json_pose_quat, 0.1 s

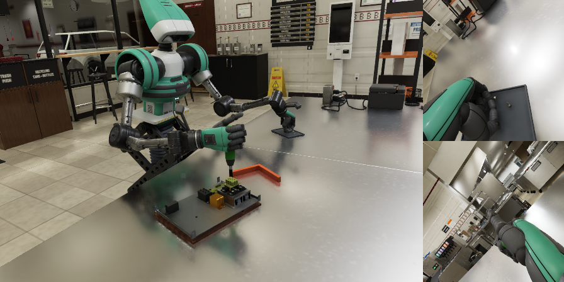R 635 -343 216, 49 87 5, 86 -50 11, 0, tips 66 95 80, 22 45 77, 5 43 76, -11 41 74, -29 45 75. L 576 279 0, 0 0 -100, -17 -99 0, 0, tips 18 -39 106, 20 -51 108, 6 -43 72, -10 -40 64, -21 -39 58. Base. Camera 1034 -1159 484, -51 80 -32, 85 52 -6
{"right": {"position": [0.635, -0.343, 0.216], "rotation": [0.329, -0.574, -0.379, -0.647], "gripper": 0.000, "thumb": [0.066, 0.095, 0.080], "index": [0.022, 0.045, 0.077], "middle": [0.005, 0.043, 0.076], "ring": [-0.011, 0.041, 0.074], "little": [-0.029, 0.045, 0.075]}, "left": {"position": [0.576, 0.279, 0.000], "rotation": [0.001, 0.996, -0.085, -0.001], "gripper": 0.000, "thumb": [0.018, -0.039, 0.106], "index": [0.020, -0.051, 0.108], "middle": [0.006, -0.043, 0.072], "ring": [-0.010, -0.040, 0.064], "little": [-0.021, -0.039, 0.058]}, "base": [0.000, 0.000, 0.000]}

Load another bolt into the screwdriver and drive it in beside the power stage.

{"right": {"position": [0.635, -0.343, 0.217], "rotation": [0.328, -0.576, -0.380, -0.646], "thumb": [0.064, 0.095, 0.080], "index": [0.022, 0.046, 0.074], "middle": [0.005, 0.045, 0.073], "ring": [-0.011, 0.041, 0.072], "little": [-0.029, 0.045, 0.074]}, "left": {"position": [0.577, 0.279, 0.003], "thumb": [0.018, -0.042, 0.105], "index": [0.020, -0.048, 0.106], "middle": [0.006, -0.043, 0.069], "ring": [-0.010, -0.040, 0.061], "little": [-0.020, -0.039, 0.056]}}
